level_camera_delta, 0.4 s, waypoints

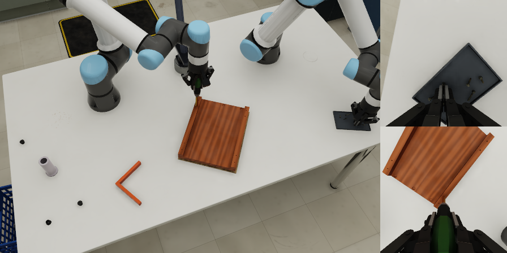R 30 1036 889, 0 100 1, -93 0 -36, 28. L 737 1199 822, 0 100 0, -65 0 76, 2. Camera 1228, 0 83 55, 100 0 0

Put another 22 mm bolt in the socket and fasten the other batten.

R499497500500500500472 L499487499500500501498
